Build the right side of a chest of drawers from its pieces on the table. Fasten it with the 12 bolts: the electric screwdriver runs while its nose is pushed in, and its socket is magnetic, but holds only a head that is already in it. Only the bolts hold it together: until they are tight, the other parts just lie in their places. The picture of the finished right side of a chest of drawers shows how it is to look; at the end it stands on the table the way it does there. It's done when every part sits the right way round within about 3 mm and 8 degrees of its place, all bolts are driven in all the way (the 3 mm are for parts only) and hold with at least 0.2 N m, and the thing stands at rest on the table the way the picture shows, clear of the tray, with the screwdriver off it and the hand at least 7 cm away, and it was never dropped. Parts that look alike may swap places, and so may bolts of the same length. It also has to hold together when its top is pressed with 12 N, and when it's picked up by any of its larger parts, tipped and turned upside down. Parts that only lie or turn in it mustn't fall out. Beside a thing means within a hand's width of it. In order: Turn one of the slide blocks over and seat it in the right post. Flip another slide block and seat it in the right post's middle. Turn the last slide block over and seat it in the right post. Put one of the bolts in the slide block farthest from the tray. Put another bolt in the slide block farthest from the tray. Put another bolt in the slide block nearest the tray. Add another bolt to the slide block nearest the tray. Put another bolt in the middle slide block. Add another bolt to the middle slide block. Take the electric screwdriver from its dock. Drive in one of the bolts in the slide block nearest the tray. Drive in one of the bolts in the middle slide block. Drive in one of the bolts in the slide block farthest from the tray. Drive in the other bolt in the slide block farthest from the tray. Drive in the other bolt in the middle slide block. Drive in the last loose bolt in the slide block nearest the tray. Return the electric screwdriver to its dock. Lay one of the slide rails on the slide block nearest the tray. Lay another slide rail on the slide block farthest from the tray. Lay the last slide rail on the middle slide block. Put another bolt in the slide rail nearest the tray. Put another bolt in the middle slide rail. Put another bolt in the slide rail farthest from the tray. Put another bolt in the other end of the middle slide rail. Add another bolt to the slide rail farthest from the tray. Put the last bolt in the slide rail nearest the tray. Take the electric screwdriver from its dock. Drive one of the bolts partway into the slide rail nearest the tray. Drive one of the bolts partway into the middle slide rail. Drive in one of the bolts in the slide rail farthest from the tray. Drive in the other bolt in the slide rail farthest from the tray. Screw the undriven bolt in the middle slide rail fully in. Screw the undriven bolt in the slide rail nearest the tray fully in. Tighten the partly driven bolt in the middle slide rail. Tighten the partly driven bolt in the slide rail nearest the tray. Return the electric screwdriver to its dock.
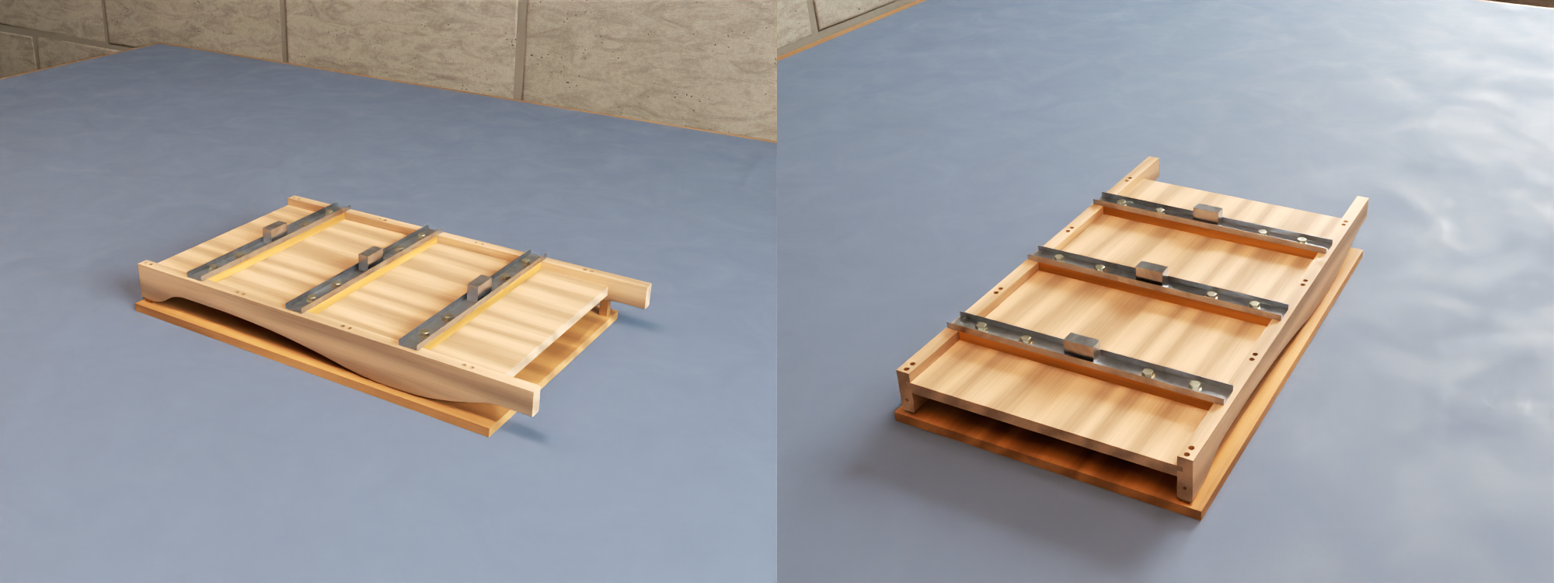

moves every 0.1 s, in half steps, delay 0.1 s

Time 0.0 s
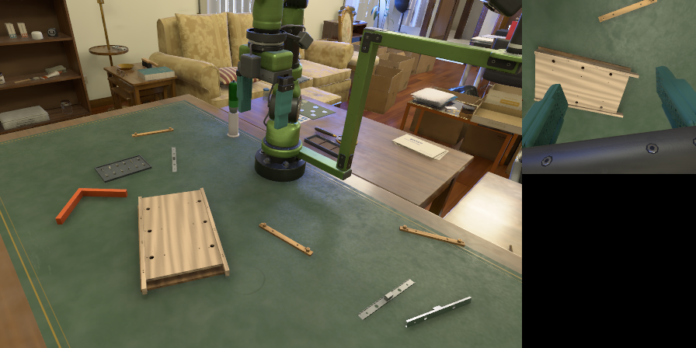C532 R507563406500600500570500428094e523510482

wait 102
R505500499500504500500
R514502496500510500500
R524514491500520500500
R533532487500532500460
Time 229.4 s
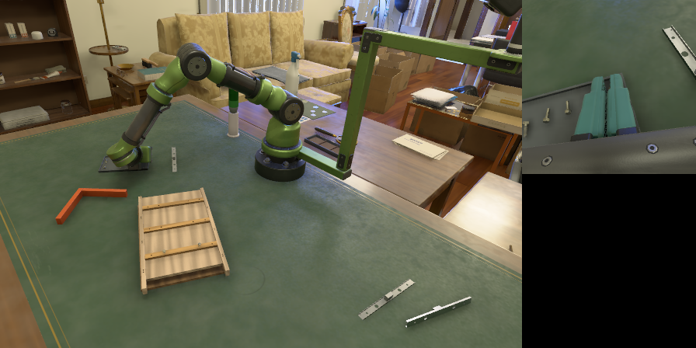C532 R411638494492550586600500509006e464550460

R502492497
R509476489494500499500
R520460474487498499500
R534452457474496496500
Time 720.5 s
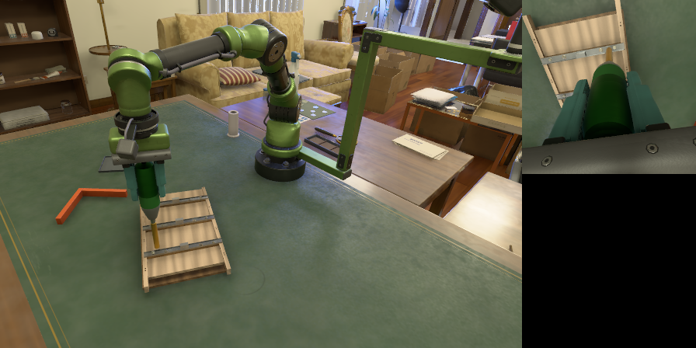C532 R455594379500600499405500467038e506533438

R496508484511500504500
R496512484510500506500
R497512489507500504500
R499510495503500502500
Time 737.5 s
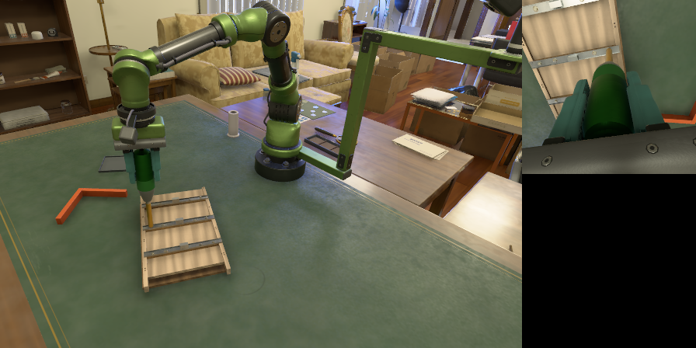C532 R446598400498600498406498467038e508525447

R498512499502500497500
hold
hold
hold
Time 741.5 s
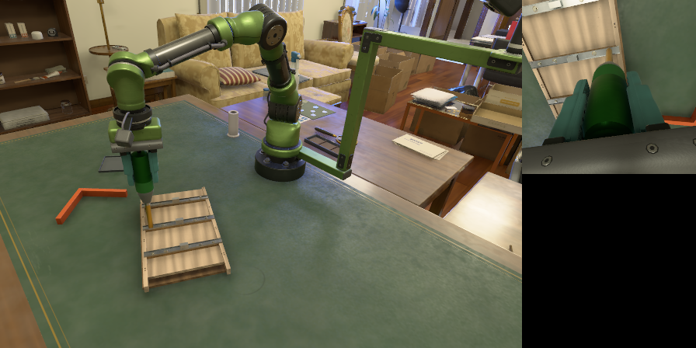C532 R445599400500600499406500467038e506526446

hold
hold
hold
hold
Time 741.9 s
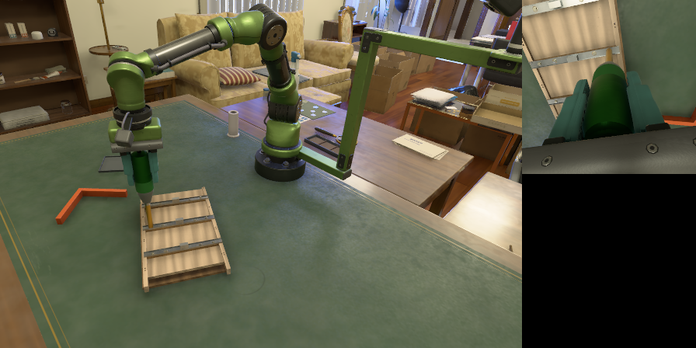C532 R445599400500600499406500467038e506526446

R496508502500502496500
R489506503499502490500
R481504505497500482500
R475506506495500476500
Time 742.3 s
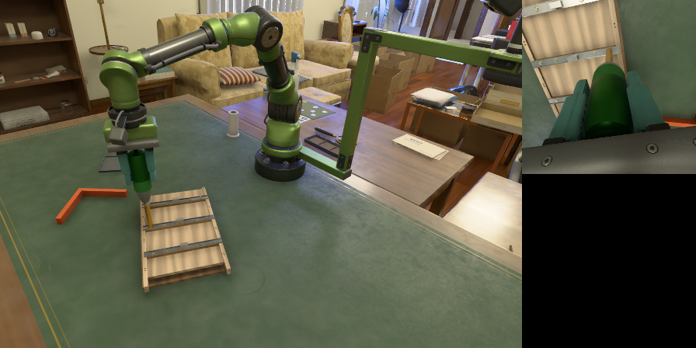C532 R443599400505600498405504468038e504527445

R471508506495500474500
R470510508495500474500
R468510507496500472500
R468512507496500472500
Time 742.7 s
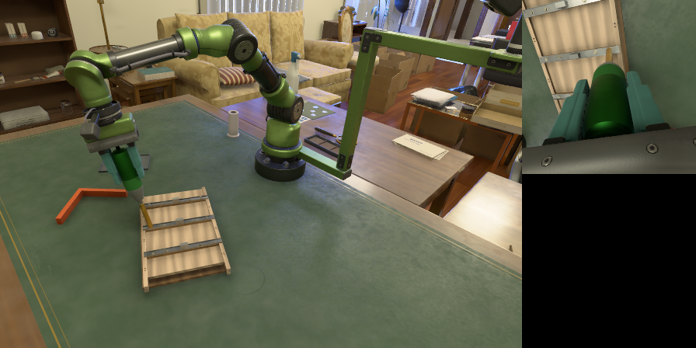C532 R437599401525597494408522467038e491535444

R471514506495500474500
R473512507496500475500
R478506506498500480500
R488498505499500490500
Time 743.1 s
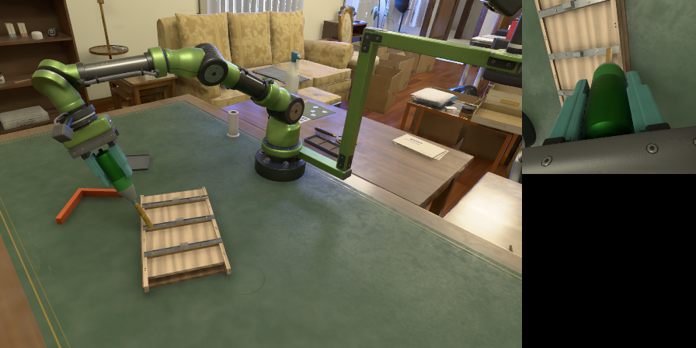C532 R430601403544589491414538466038e475548446

R498486508500500500500
R507472516500500507500
R514468527503498518500
R524470537505498531500
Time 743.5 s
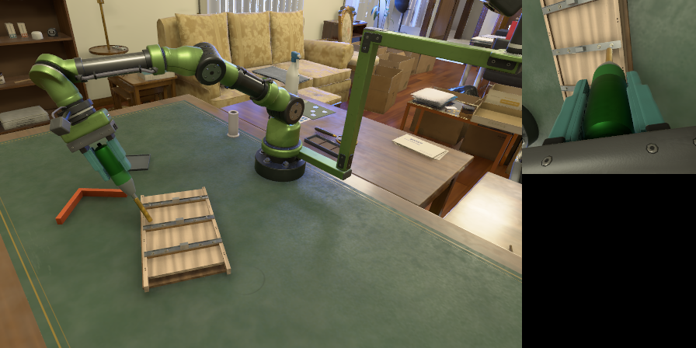C532 R430598405542590491413536466038e473548447

R533476547507498539500
R538482555508500542500
R537488556509502540500
R529494542508502530500
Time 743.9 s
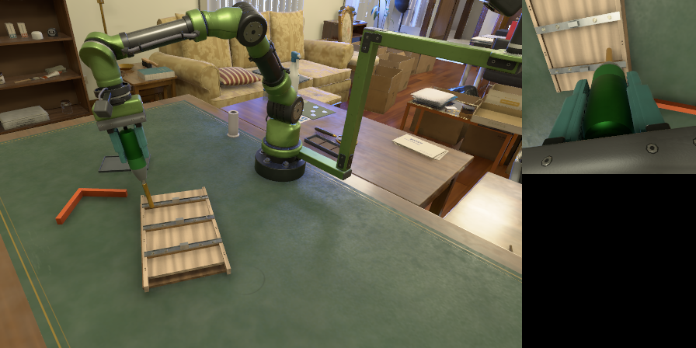C532 R438594416513599496406511467038e496526452

R515498525505502519500
R506498513
R502498504502500501500
hold
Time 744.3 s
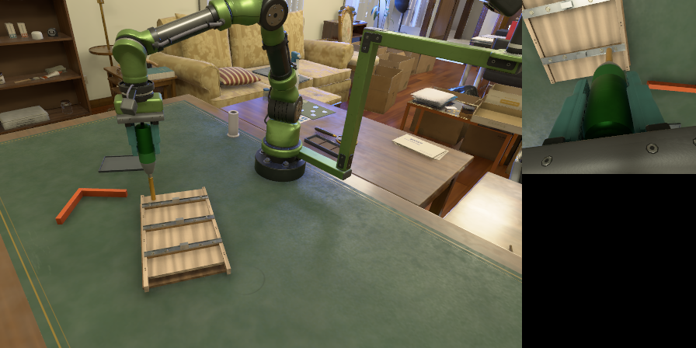C532 R441594421501600499405500468038e507519458

hold
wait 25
R497498501
R491500504496500500500
R483504509490500497500
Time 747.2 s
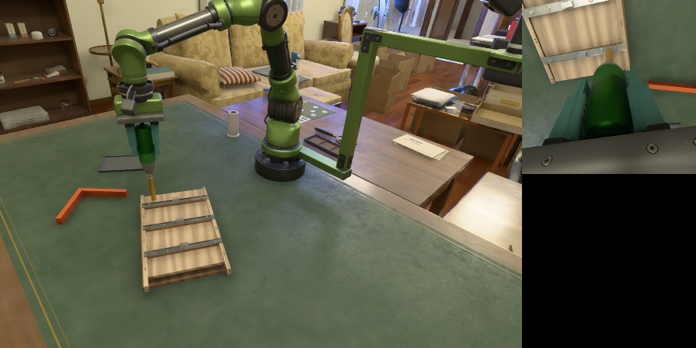C532 R441594421501600499405501468038e507519458

R480510511491500495500
R481512509491500495500
R489510507
R498508503
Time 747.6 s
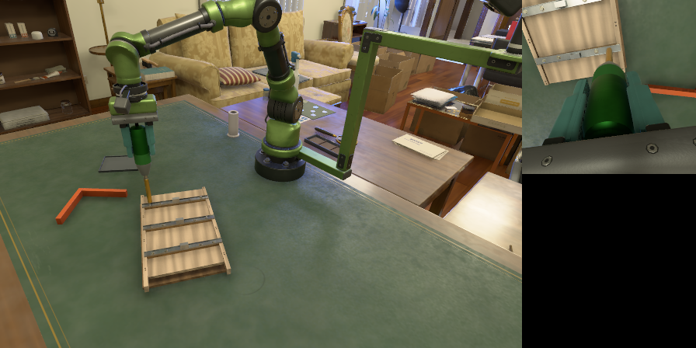C532 R437596423504600493405501468038e503520458

R502506501
R501508498
R500510500
R501512498
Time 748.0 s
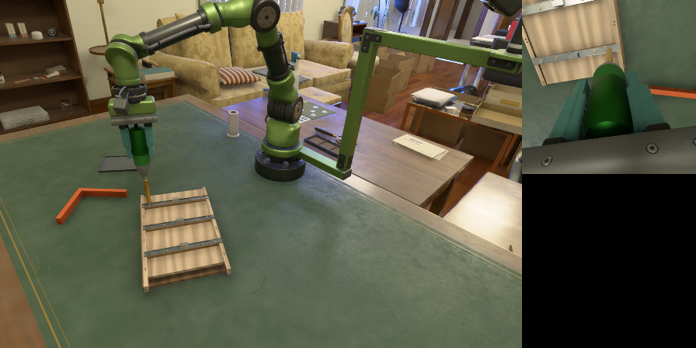C532 R436597423504600492405501468038e503520458

R503512499
R502512501502500501500
R503510499503500502500
R504510498505500503500
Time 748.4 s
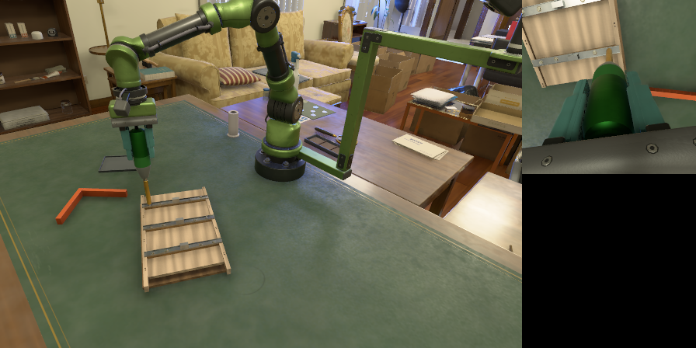C532 R437598423504600491405501467038e503520458

R502510497505500503500
R502512497506500501500
R505512496506500501500
R505512496505500503500
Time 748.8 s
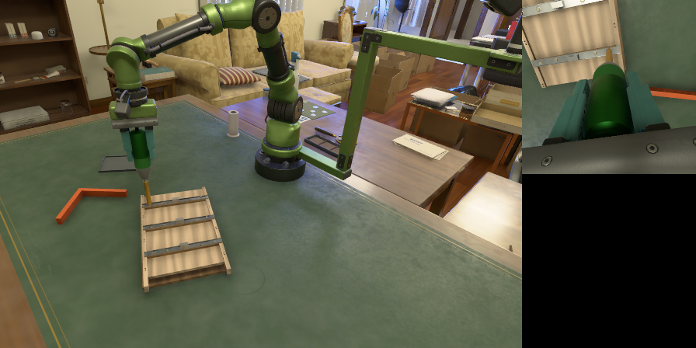C532 R437598422503600494405501467038e503520457

R505512496505500503500
R505512496505500503500
R502512497
R501512498504500500500
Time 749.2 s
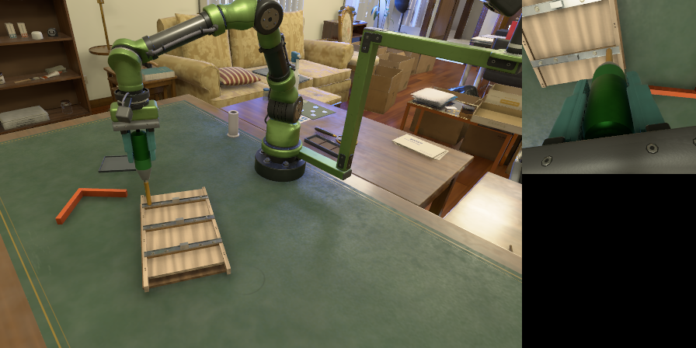C532 R438598421501600498405500467038e504521456

hold
hold
hold
hold
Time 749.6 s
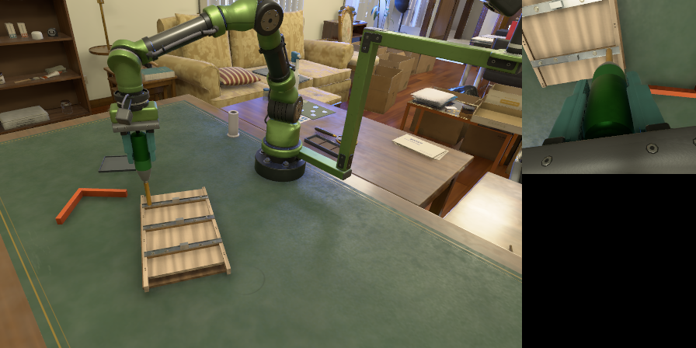C532 R438599420501600499406500467038e504521456

hold
hold
hold
hold
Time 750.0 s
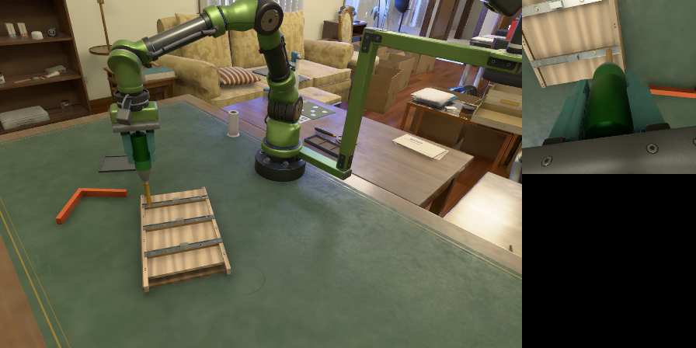C532 R438599420501600499406500467038e504521456

hold
hold
hold
R502510501
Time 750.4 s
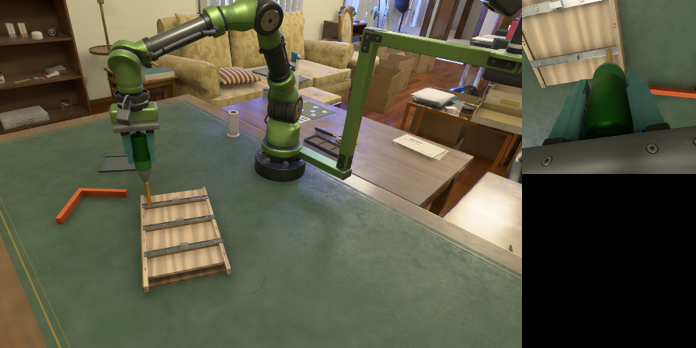C532 R438599420501600499406500467038e504521455

hold
R501512503
hold
R501512503
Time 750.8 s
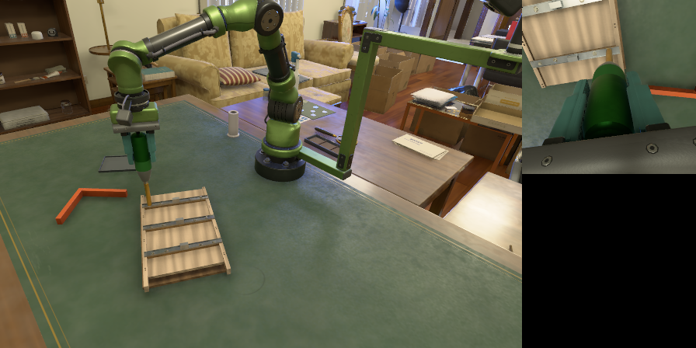C532 R438599420501600499406500467038e504521455

hold
hold
R501512503
hold
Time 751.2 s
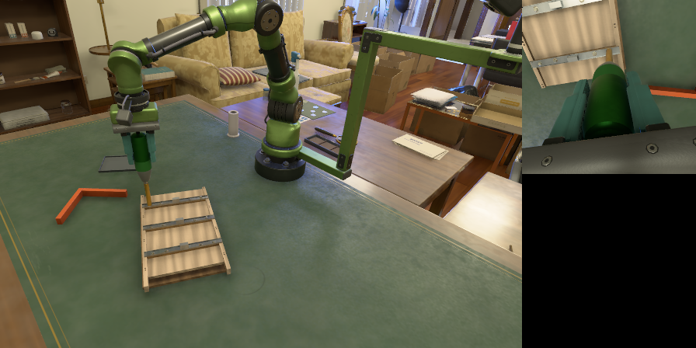C532 R438599420501600499406500467038e504521455

hold
hold
hold
hold
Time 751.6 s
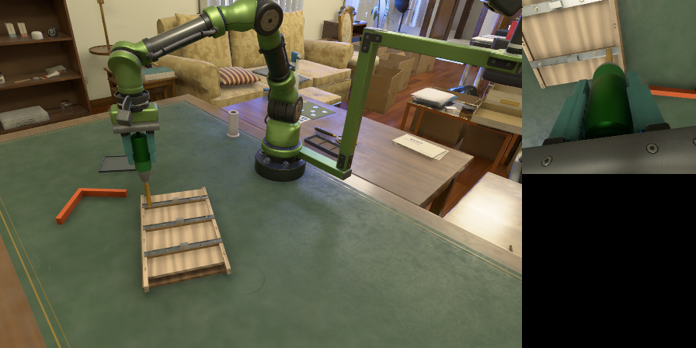C532 R438599420501600499406500467038e504521455

hold
hold
hold
hold
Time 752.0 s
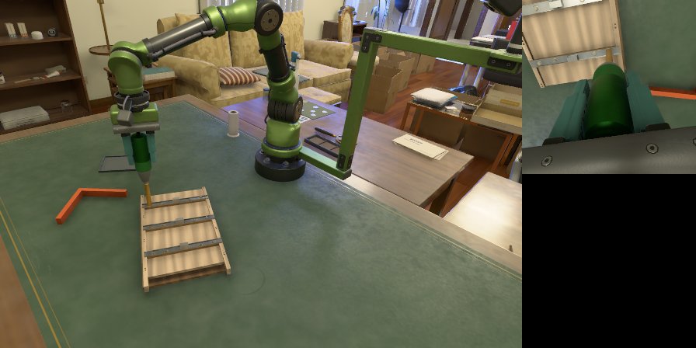C532 R438599420501600499406500466038e504521455

hold
hold
hold
hold
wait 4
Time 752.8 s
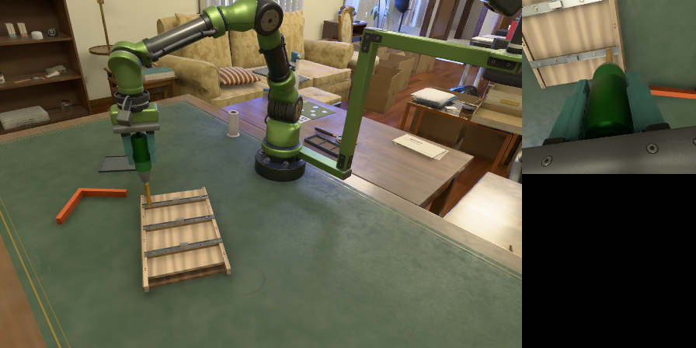C532 R438599420501600499406500467038e504521455

hold
hold
hold
hold
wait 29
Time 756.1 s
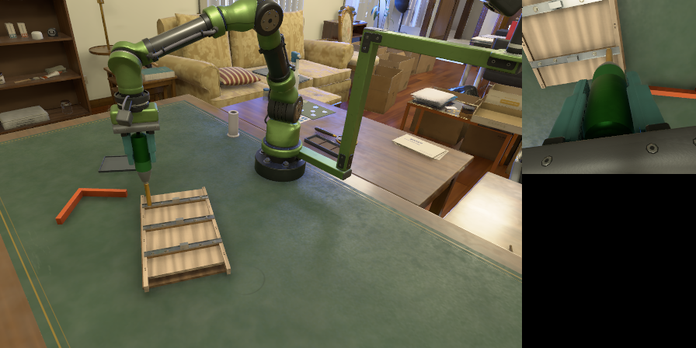C532 R438599420501600499406500467038e504521455

hold
hold
hold
hold
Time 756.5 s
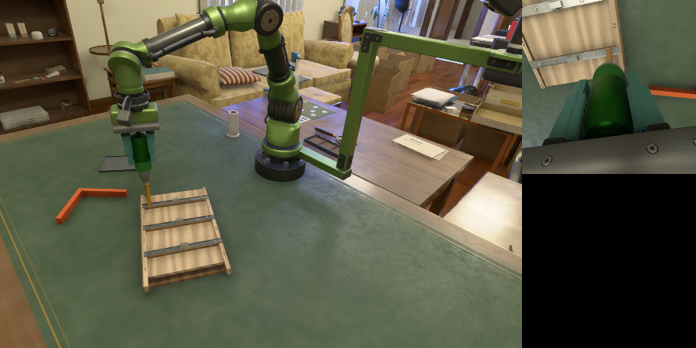C532 R438599420501600499406500467038e504521455

hold
hold
hold
hold
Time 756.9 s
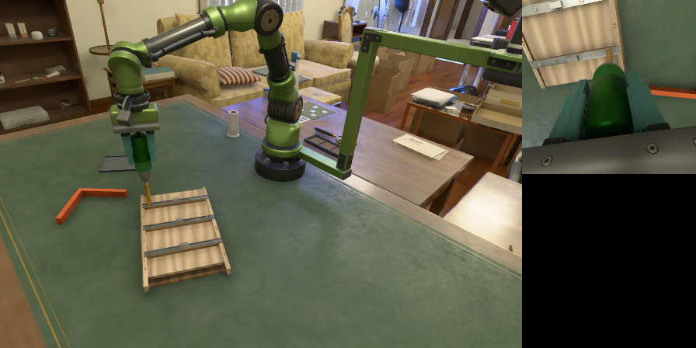C532 R438599420501600499406500467038e504521455

hold
R502510501
R506508501502502504500
R511504502502500508500
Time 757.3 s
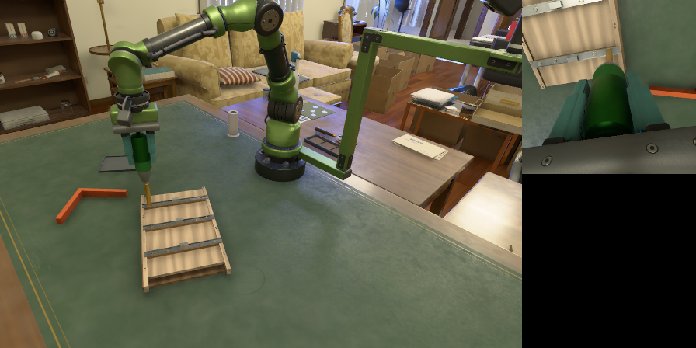C532 R438599420501600499406500467038e504521455

R512504500502500508500e522494501
R512506500502500508500
R517506498505500512500
R520506498504500516500
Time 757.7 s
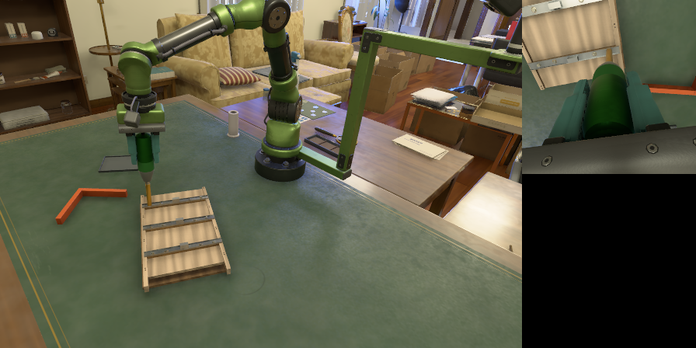C532 R440599420495600500406495468038e509519457

R522506499504502516500
R520506498504500516500
R522508499506500517500
R522508499506500517500
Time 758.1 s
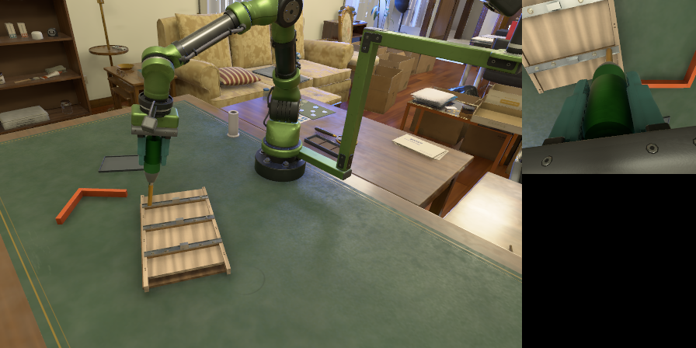C532 R445599419481598502407483468038e515517460

R521508500504500516500
R519508499504500516500
R519508499505502515500
R519508499505502515500
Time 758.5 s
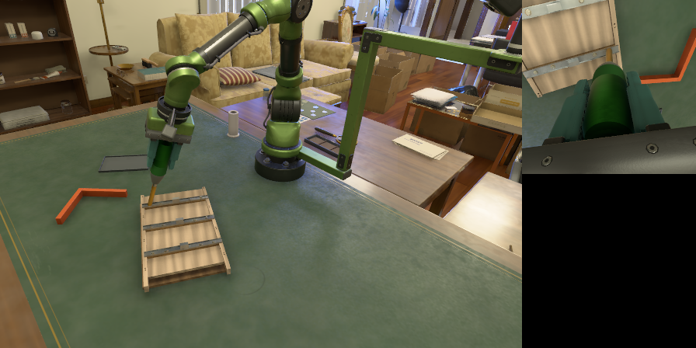C532 R449600418467594505410471467038e521515463

R519510499505500515500
R516508500505500512500e509498505
R512502500502500508500
R508494502502502504500e496496511
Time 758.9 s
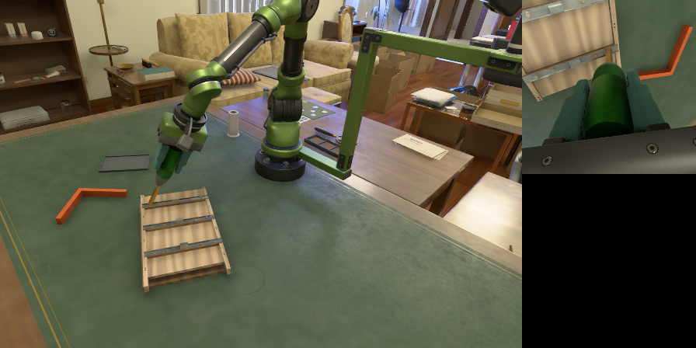C532 R453602418457590507414462466038e525514464

R511484497501502498500
R517472491500500493500e489492523
R531470486497498482500
R541472482496498472500
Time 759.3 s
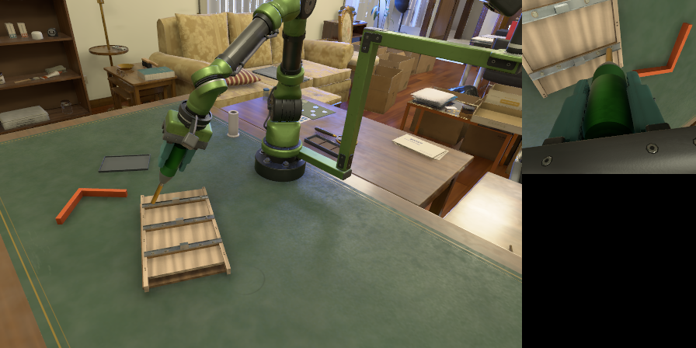C532 R455600417457590508414462466038e523513467

R546478476494498466500
R546484476492498463500
R544490480492500463500
R542494480493502468500
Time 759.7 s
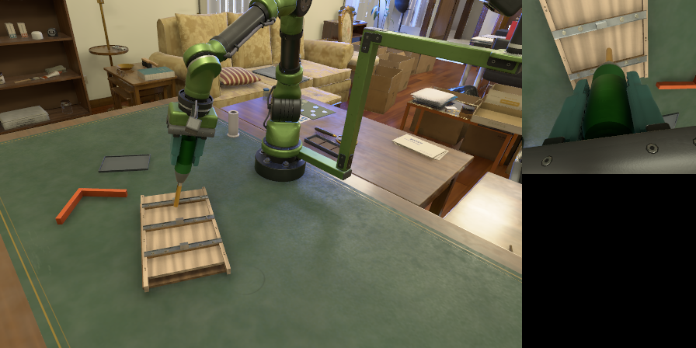C532 R465594413481598503407483466038e521513469

R532498484495502476500
R520500489496502486500
R509498496499500495500
R503498499499500497500
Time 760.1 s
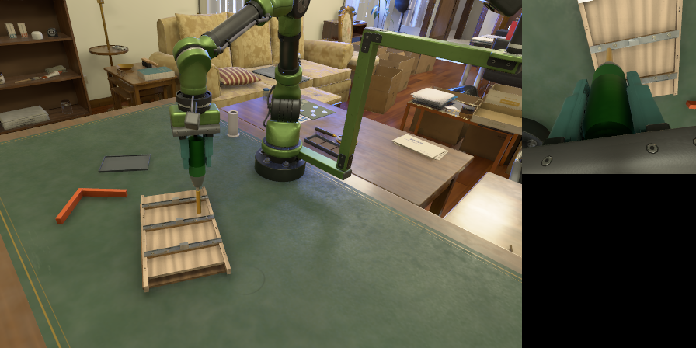C532 R472594409500600500405499468038e520513467

hold
hold
hold
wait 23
R505500503
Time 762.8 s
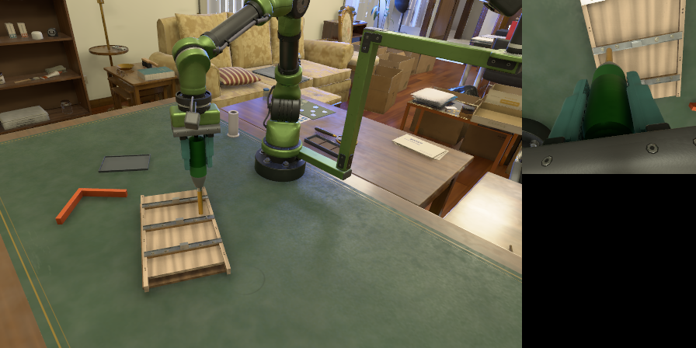C532 R473594409501600499405500468038e520513467

R511506504
R513510505
R515512506
R510510506
